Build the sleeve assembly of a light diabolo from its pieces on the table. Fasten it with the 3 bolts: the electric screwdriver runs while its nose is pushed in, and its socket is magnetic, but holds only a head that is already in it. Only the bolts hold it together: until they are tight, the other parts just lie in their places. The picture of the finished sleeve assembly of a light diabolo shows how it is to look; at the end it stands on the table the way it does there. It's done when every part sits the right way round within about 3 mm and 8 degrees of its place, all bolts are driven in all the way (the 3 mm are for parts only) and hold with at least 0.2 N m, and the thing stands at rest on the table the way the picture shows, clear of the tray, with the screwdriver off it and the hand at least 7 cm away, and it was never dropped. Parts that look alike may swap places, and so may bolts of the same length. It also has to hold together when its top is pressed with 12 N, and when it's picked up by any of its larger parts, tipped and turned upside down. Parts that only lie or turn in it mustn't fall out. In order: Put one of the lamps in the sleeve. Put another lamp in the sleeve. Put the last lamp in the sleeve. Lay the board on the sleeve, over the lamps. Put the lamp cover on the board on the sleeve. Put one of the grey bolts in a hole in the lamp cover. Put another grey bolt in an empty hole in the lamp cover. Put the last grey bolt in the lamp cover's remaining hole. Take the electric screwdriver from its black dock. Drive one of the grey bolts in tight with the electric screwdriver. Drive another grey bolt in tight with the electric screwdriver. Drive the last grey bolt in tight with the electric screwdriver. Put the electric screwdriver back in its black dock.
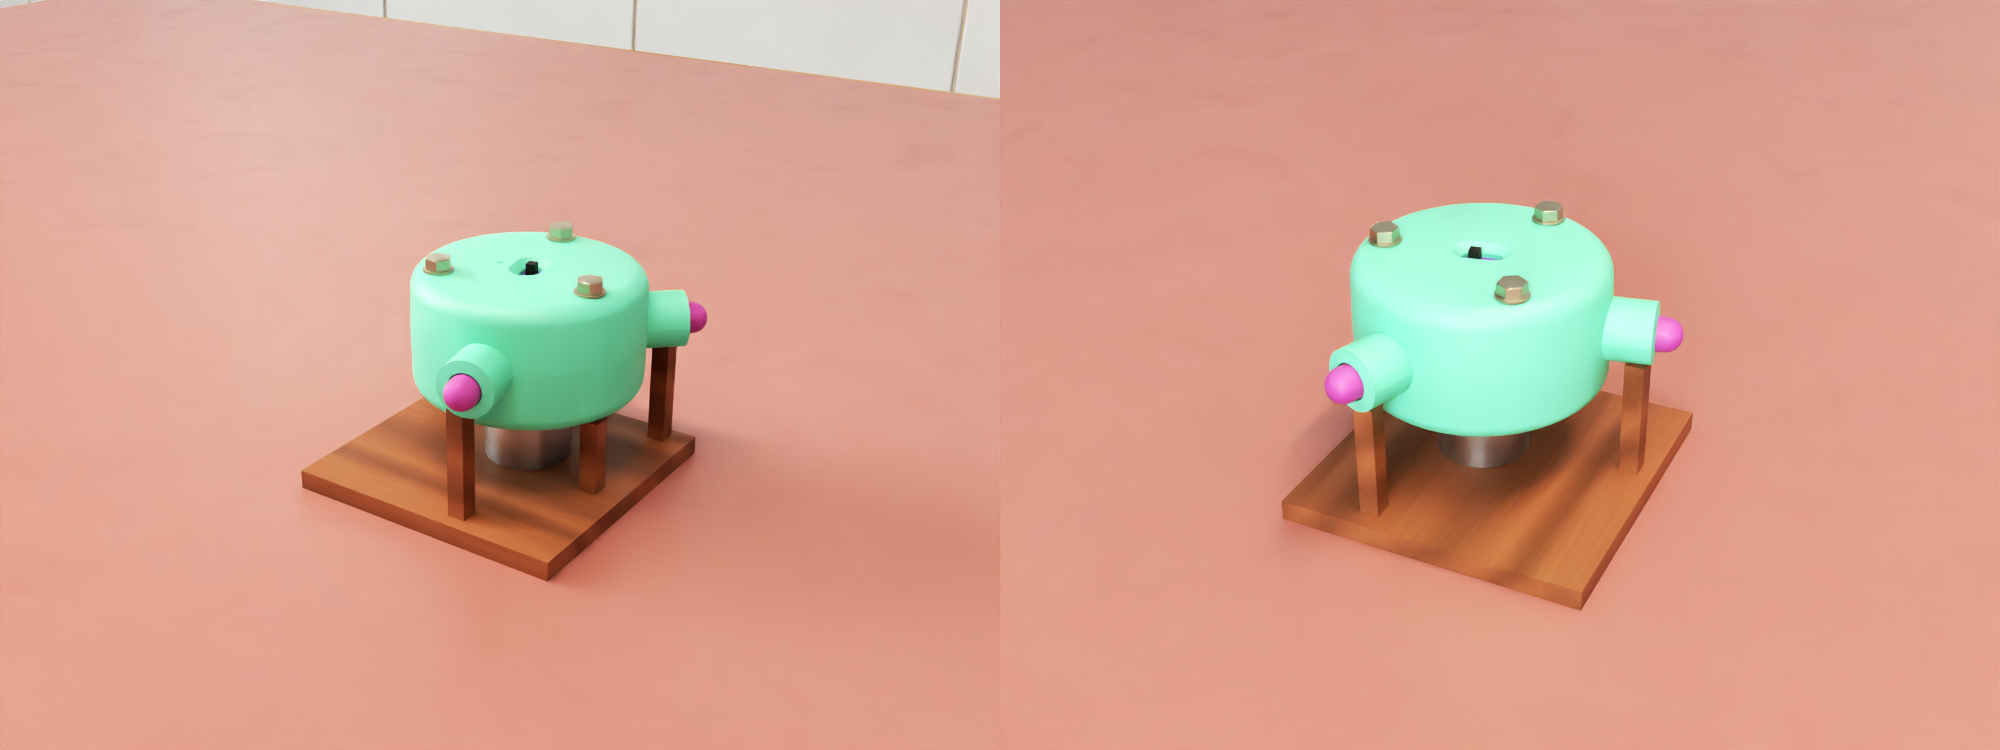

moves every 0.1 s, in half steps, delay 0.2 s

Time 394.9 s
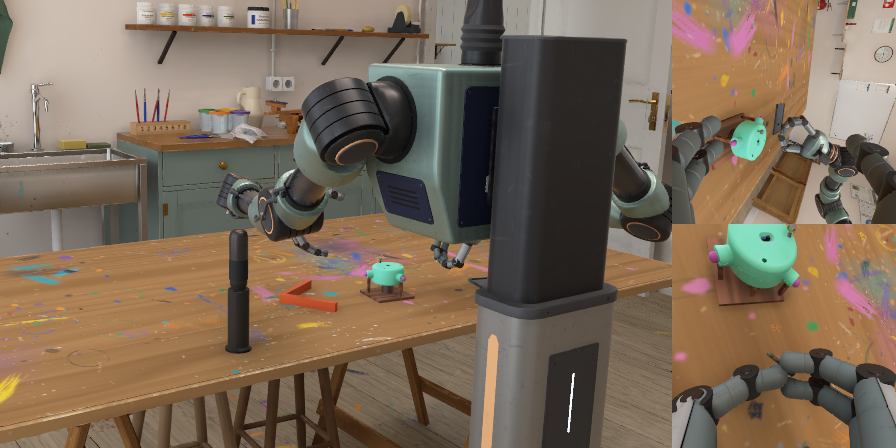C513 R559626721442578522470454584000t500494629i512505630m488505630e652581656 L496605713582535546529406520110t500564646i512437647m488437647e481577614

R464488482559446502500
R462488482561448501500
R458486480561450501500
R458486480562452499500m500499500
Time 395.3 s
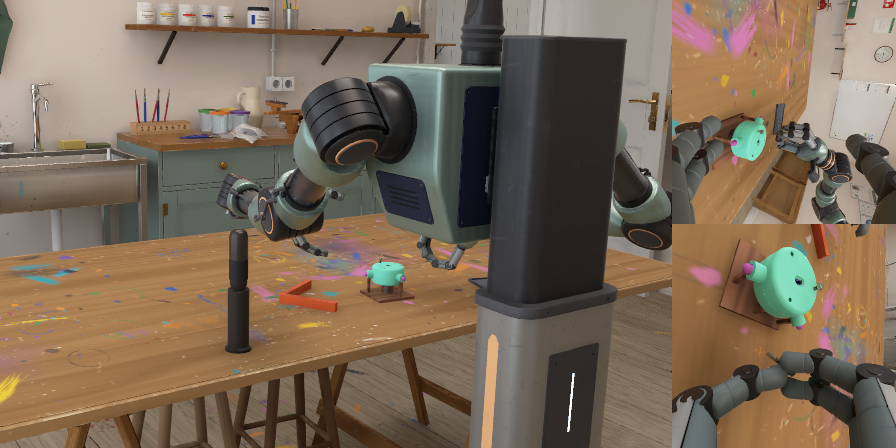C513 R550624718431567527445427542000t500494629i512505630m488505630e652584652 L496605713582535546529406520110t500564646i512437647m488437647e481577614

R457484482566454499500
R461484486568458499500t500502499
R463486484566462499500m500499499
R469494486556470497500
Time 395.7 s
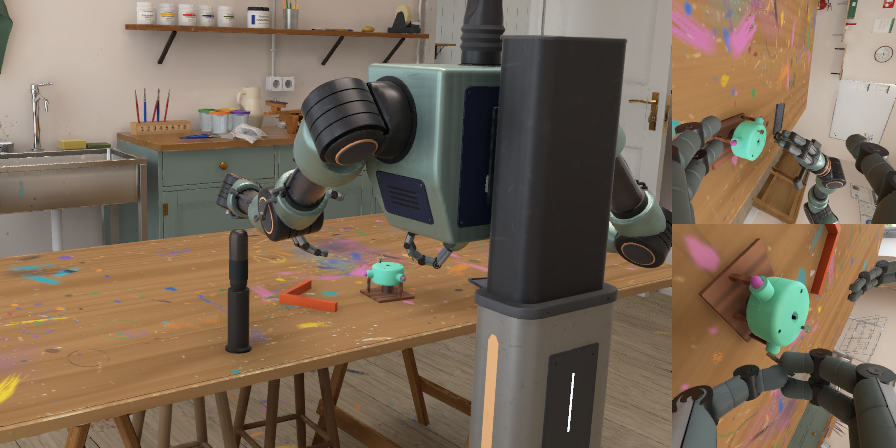C513 R541620715421554530440421486000t500494629i512505630m488504630e648591646 L496605713582535546529406520110t500564646i512437647m488437647e481577614

R474498488543476499500i500497499
R483502494528484500500
R491504497515492499500
hold
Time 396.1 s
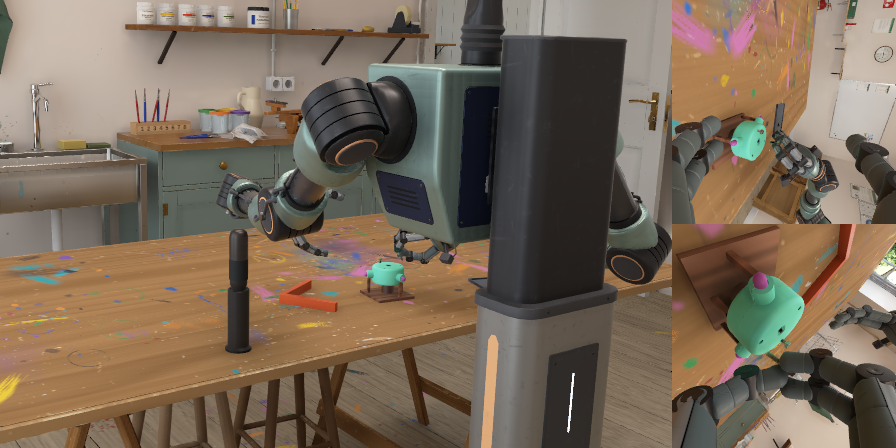C513 R535619713416544531446434447000t500494629i512505630m488504630e642598640 L496605713582535546529406520110t500564646i512437647m488437647e481577614

R499500497
hold
hold
hold
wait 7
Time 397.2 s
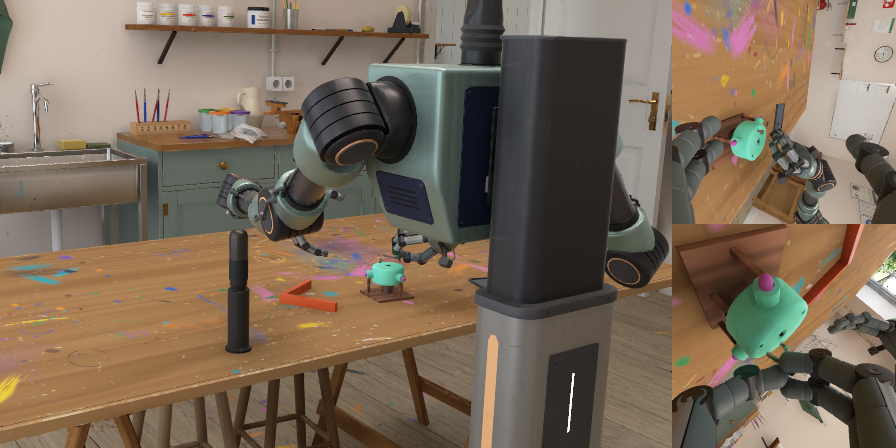C513 R534620713415543531447437444000t500494629i512505630m488504630e641599639 L496605713582535546529406520110t500564646i512437647m488437647e481577614

hold
hold
hold
hold
hold
hold
hold
hold
hold
hold
hold
hold
hold
hold
hold
hold
hold
Ri500497498
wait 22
R501498498497502501500
R501500498497502503500
R503502497495504502500
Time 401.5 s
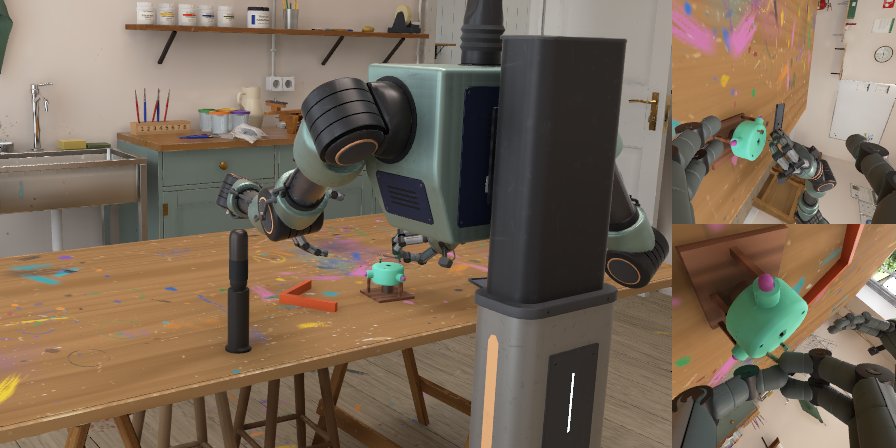C513 R534620713415543531447437444000t500494629i512505630m488504630e641599639 L496605713582535546529406520110t500564646i512437647m488437647e481577614

R503504497494504504500
R501502498494504504500
R501502498
R501500498
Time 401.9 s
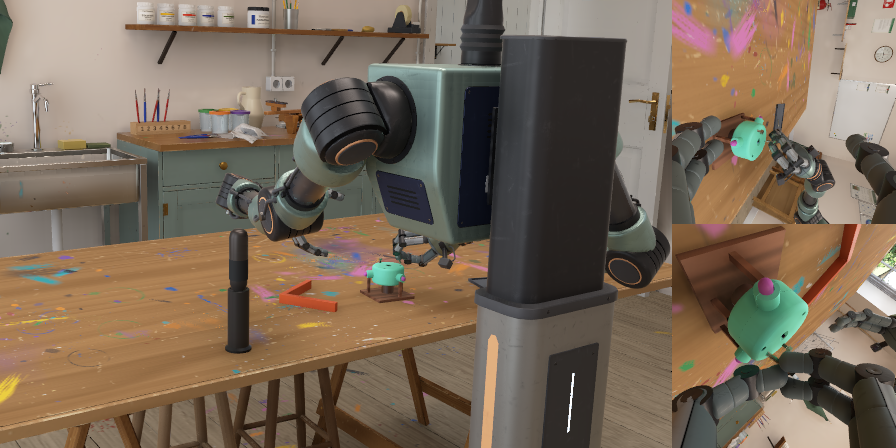C513 R535621713415542531447433447000t500494629i512505630m488504630e641599638 L496605713582535546529406520110t500564646i512437647m488437647e481577614

R501500498
R498500499t500501500m500499500
R499500497501500503500
R499500497502500507500
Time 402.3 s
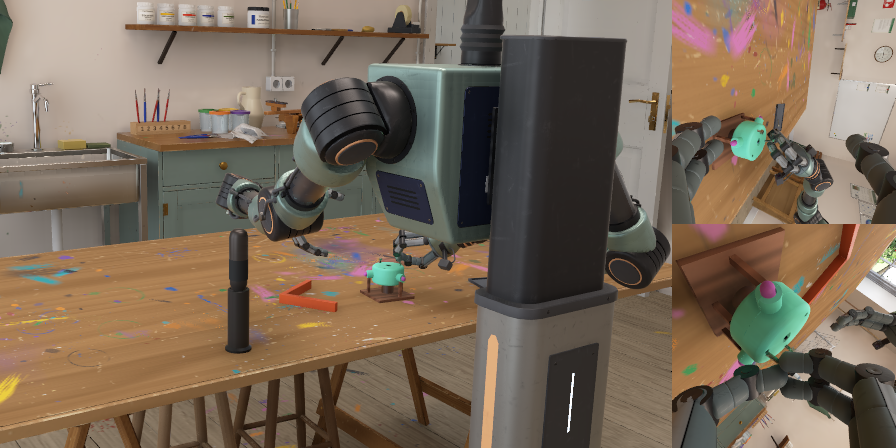C513 R535622713415542532448432449000t500494629i512505630m488504630e641599638 L496605713582535546529406520110t500564646i512437647m488437647e481577614

R501502496504500512500t500502499
R502500494506500517500
R505500493510500521500t500502499i500499500
R504500495509500522500m500499499
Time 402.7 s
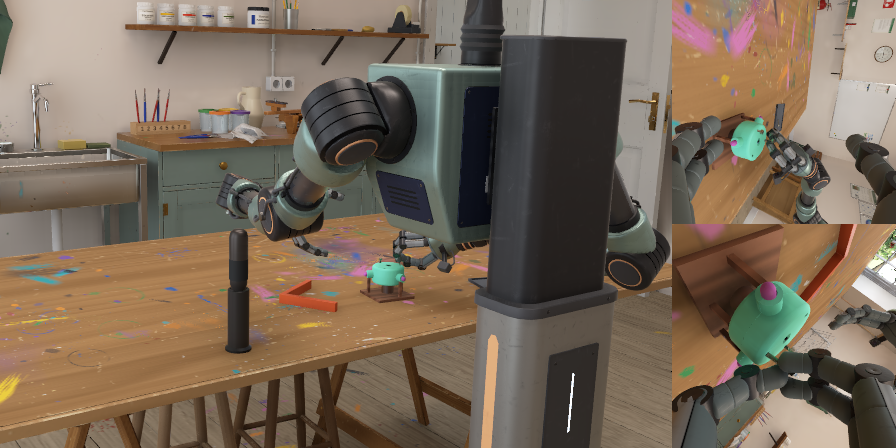C513 R535622713413537532451430448000t500495629i512504630m488504630e641600637 L496605713582535546529406520110t500564646i512437647m488437647e481577614

R504500495509500522500i500499500
R506500496509500522500
R505498498509500522500m500499500
R503498499508500520500
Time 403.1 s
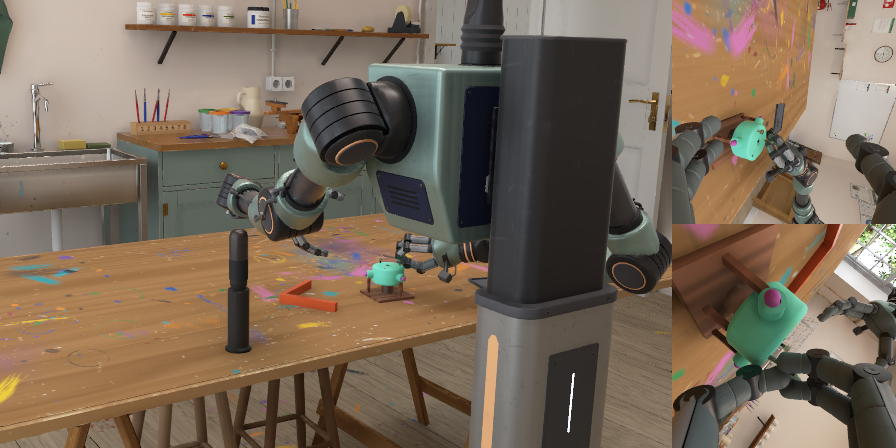C513 R535622712408522534462427444000t500496628i512503629m488503629e641601633 L496605713582535546529406520110t500564646i512437647m488437647e481577614

R503496499506500517500
R503496499506500513500
hold
R501498498501500503500
